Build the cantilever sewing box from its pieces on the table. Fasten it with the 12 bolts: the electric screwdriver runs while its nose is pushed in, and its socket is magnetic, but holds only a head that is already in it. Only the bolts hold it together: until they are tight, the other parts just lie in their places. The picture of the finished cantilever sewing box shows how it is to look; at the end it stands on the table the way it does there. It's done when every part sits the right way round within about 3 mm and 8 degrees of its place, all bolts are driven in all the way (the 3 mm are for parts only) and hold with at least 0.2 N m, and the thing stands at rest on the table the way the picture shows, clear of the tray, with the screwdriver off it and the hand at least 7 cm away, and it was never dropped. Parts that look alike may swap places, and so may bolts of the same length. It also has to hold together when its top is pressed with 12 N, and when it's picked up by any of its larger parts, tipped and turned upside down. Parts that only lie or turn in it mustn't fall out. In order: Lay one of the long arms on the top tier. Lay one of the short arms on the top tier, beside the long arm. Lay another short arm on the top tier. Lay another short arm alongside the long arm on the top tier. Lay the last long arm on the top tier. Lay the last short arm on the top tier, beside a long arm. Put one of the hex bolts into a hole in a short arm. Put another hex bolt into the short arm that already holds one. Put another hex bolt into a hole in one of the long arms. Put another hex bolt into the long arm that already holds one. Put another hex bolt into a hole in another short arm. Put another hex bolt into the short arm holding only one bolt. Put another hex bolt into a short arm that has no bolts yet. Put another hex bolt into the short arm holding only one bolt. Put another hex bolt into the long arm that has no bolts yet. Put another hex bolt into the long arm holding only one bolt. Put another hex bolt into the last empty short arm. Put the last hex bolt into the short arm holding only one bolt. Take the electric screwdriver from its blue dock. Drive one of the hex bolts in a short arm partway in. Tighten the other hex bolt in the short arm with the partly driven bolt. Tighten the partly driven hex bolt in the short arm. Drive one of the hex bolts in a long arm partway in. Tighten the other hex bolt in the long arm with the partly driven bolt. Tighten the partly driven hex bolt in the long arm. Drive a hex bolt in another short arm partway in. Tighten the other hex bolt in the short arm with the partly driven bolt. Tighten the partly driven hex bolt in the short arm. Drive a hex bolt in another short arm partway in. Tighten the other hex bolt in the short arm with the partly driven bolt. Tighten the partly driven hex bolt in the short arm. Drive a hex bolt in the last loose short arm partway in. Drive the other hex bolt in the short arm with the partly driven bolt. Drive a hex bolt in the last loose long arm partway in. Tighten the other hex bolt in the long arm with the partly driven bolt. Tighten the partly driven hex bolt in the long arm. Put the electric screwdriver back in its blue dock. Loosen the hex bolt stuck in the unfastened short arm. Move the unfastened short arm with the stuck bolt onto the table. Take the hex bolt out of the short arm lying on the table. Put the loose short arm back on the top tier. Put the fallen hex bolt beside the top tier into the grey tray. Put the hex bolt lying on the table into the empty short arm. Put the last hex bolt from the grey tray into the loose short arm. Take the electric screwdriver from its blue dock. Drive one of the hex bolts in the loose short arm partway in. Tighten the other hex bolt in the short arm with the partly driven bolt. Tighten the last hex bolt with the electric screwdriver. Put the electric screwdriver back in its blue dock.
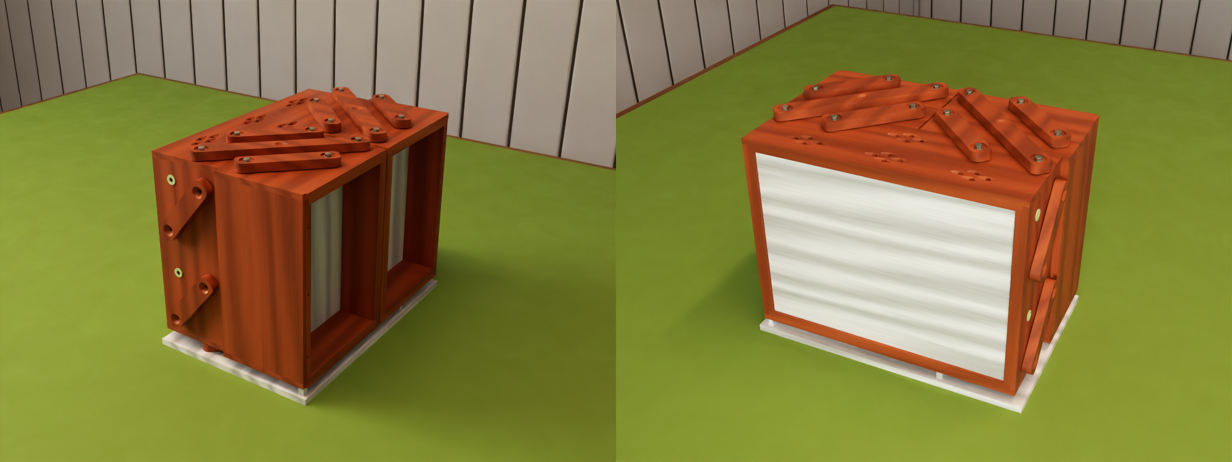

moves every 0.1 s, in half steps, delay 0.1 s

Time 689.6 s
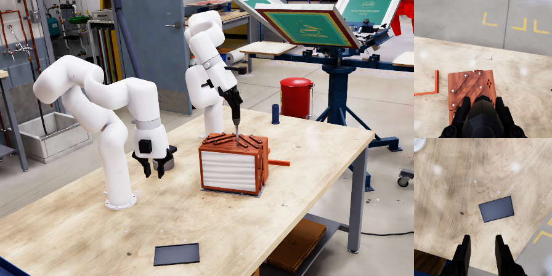C523 R447658557501600500598500478034e363594624 L516633644546586478455501411035e483587764

L498504500
L500506500
L500508500
hold
L500506500
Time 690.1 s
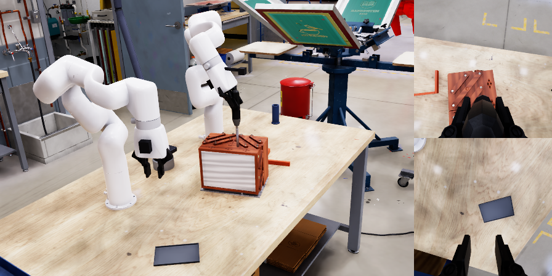C523 R447658557501600500598500478034e363594624 L516634644546586478455501411035e482587764

L500504500
hold
hold
hold
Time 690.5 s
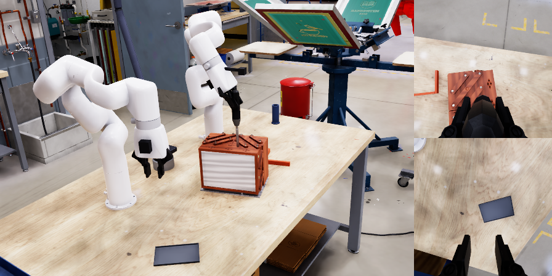C523 R447658557501600500598500478034e363594624 L516633644546586478455501411035e482587764

hold
hold
hold
hold
hold
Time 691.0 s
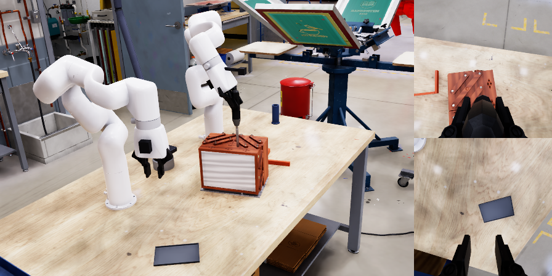C523 R447658557501600500598500478034e363594624 L516633644546586478455501411035e482587764

hold
L500504500
hold
hold
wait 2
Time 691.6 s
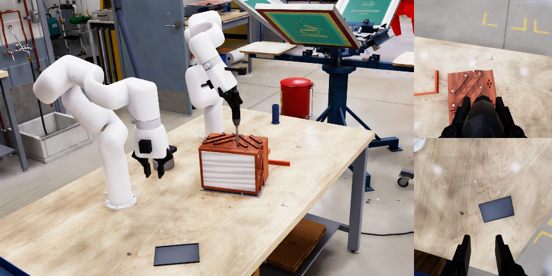C523 R447658557501600500598500478034e363594624 L516633644546586478455501411035e482587764

L500502500
hold
hold
hold
hold
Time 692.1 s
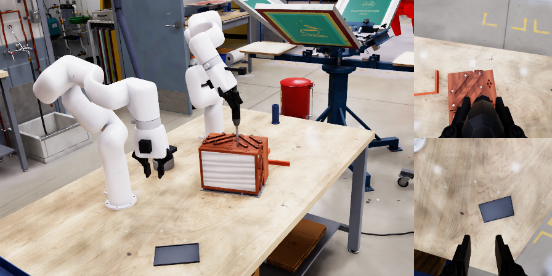C523 R447658557501600500598500478034e363594624 L516633644546586478455501411035e482587764

Le512498501
hold
hold
hold
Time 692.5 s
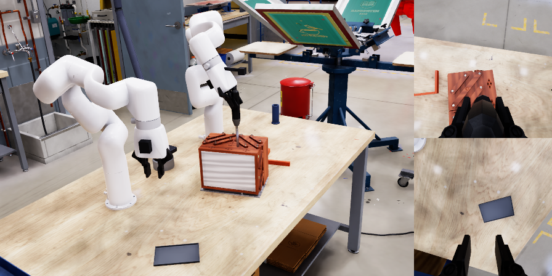C523 R447658557501600500598500478034e363594624 L516633644546586478455501411035e484587765

hold
hold
L500500500
hold
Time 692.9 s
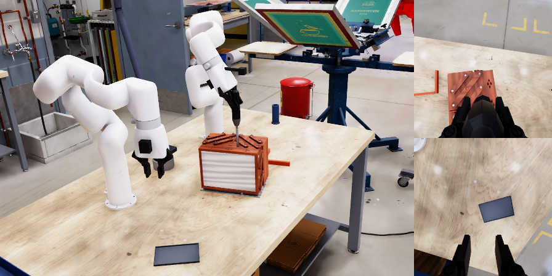C523 R447658557501600500598500478034e363594624 L516633644546586478455501411035e484587764

hold
hold
hold
hold
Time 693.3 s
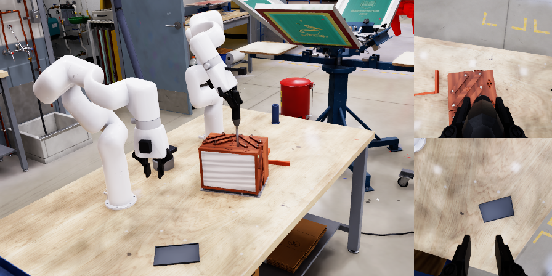C523 R447658557501600500598500478034e363594624 L516633644546586478455501411035e484587764

hold
hold
hold
hold
hold
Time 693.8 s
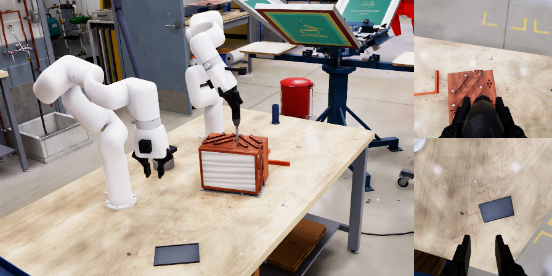C523 R447658557501600500598500478034e363594624 L516633644546586478455501411035e484587764

hold
hold
hold
hold
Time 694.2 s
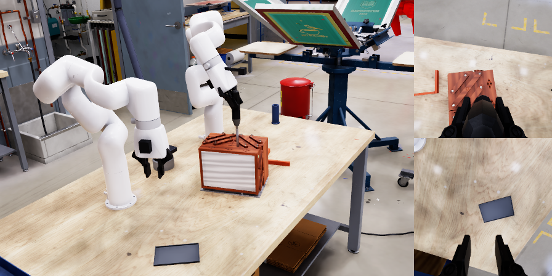C523 R447658557501600500598500478034e363594624 L516633644546586478455501411035e484587765

hold
hold
hold
hold
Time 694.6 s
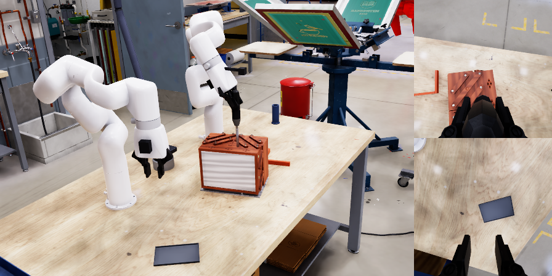C523 R447658557501600500598500478034e363594624 L516633644546586478455501411035e484587764

hold
hold
hold
hold
hold
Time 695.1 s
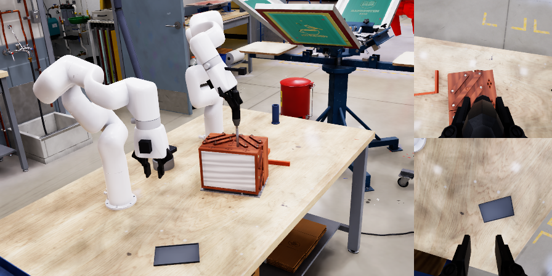C523 R447658557501600500598500478034e363594624 L516633644546586478455501411035e484587764

hold
hold
hold
hold
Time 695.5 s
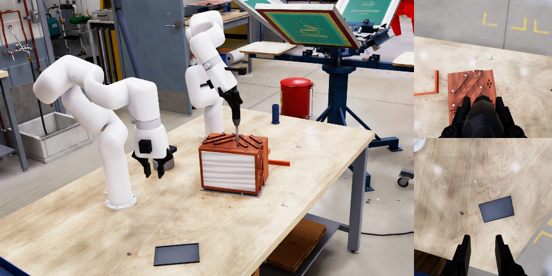C523 R447658557501600500598500478034e363594624 L516633644546586478455501411035e484587764

hold
hold
hold
hold
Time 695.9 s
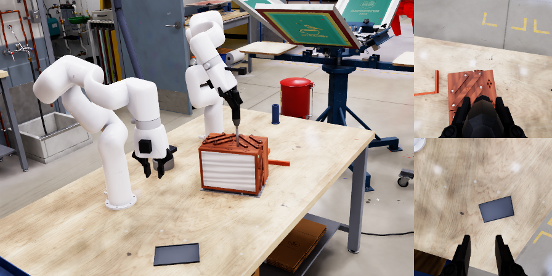C523 R447658557501600500598500478034e363594624 L516633644546586478455501411035e484587764

hold
hold
hold
hold
hold
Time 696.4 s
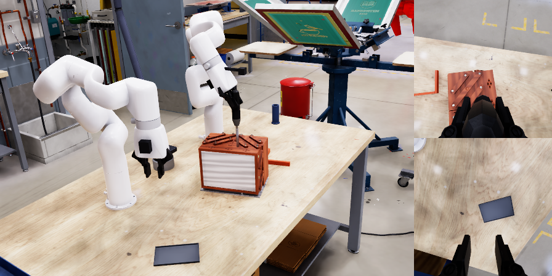C523 R447658557501600500598500478034e363594624 L516633644546586478455501411035e484587764

hold
hold
hold
hold
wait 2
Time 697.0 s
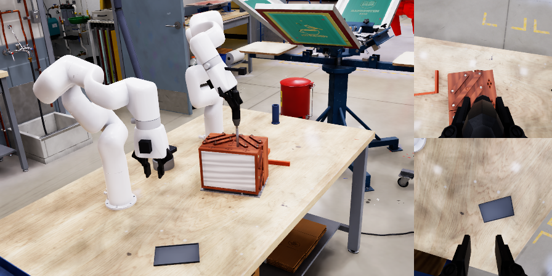C523 R447658557501600500598500478034e363594624 L516633644546586478455501411035e484587764

hold
hold
hold
hold
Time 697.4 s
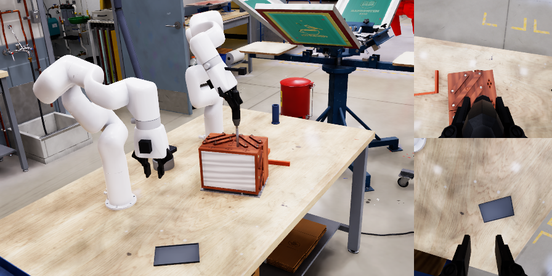C523 R447658557501600500598500478034e363594624 L516633644546586478455501411035e484587764

hold
hold
hold
hold
hold
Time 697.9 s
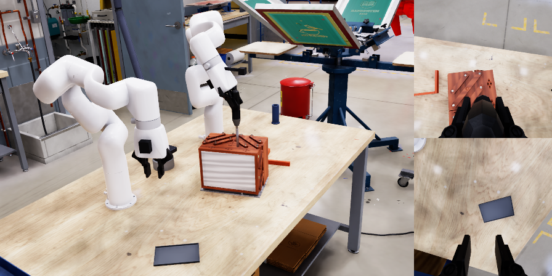C523 R447658557501600500598500478034e363594624 L516633644546586478455501411035e484587764

L500494500
L500484500
L500472500
L500462498
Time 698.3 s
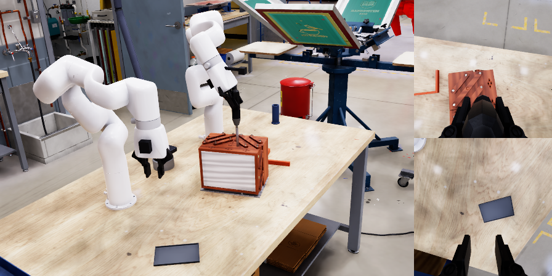C523 R447658557501600500598500478034e363594624 L516632644546586478455501411035e484587764

L510462497
L523464492
L539472488
L543484486
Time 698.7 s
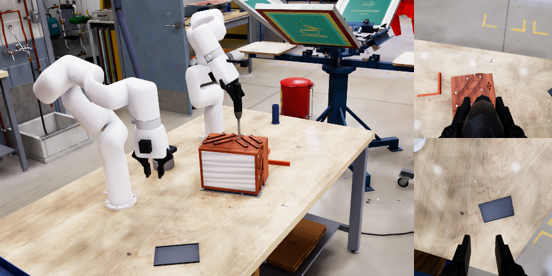C523 R447658557500600500598500478034e363594624 L519625643546586478455501411035e485587763

L533494491
L516496494
L500496498500502498500
hold
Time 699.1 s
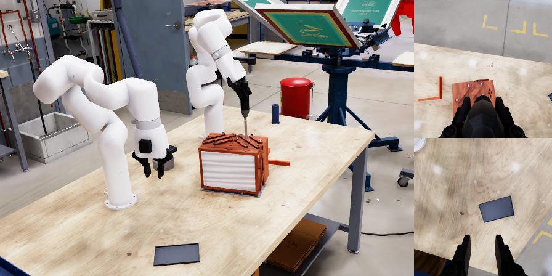C523 R447658557501600500598500478034e363594624 L525624641546586478455501411035e487587760

hold
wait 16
L500500502
L498506502
L496512504
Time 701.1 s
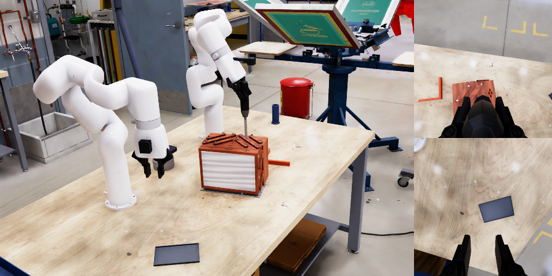C523 R447658557501600500598500478034e363594624 L525624641546586478454501411035e487587761

L494514505
L496514504
L498514502
L500512502
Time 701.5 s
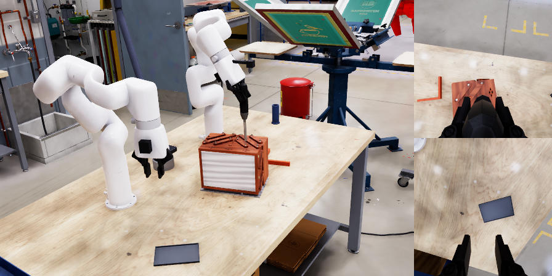C523 R447658557501600500598500478034e363594624 L524627642546586478454501411035e486587762

L498508500
L498506500
L500504500
L500506500
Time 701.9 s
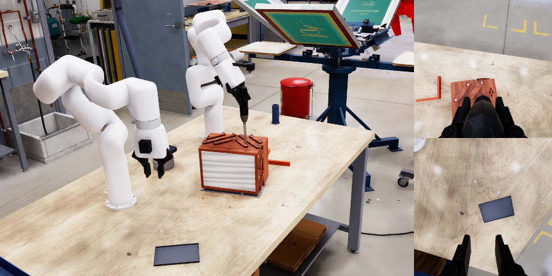C523 R447658557501600500598500478034e363594624 L524629642546586478454501411035e486587762

L500504500
L500506500
hold
hold
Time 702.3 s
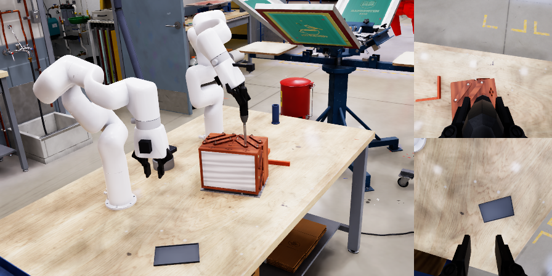C523 R447658557501600500598500478034e363594624 L524630642546586478454501411035e486587762

hold
hold
hold
hold
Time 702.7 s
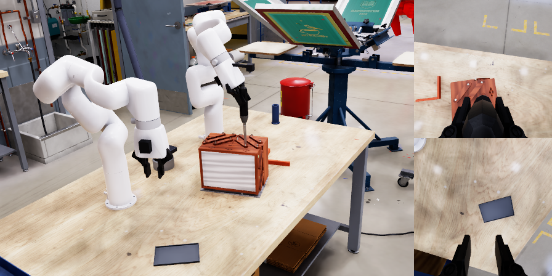C523 R447658557501600500598500478034e363594624 L524630642546586478454502411035e486587762

L502504500
hold
L502502500
hold
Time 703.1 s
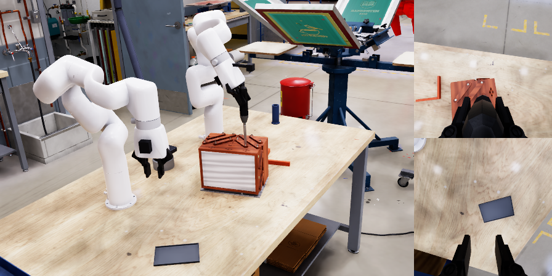C523 R447658557501600500598500478034e363594624 L524630642546586478454502411035e486587762

hold
hold
hold
hold
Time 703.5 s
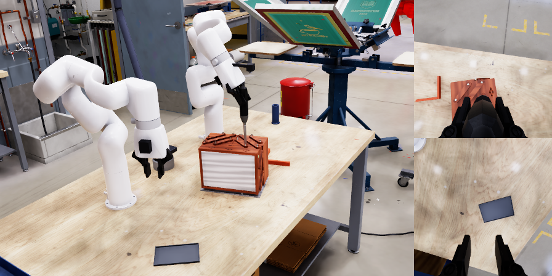C523 R447658557501600500598500478034e363594624 L524630642546586478454501411035e486587762

hold
hold
Le510500503
hold
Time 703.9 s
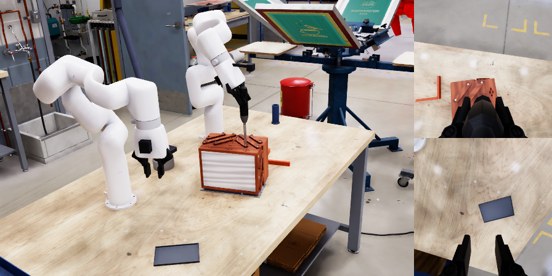C523 R447658557501600500598500478034e363594624 L524630642546586478454501411035e486587762

hold
L500502500
hold
hold
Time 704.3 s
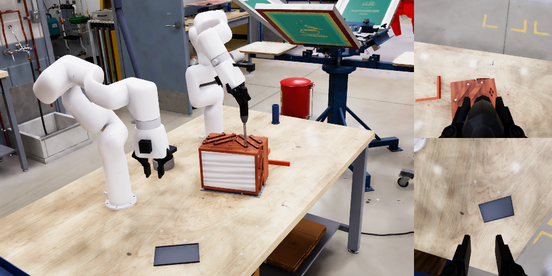C523 R447658557501600500598500478034e363594624 L524630642546586478454501411035e488587762

hold
hold
L500500500
hold
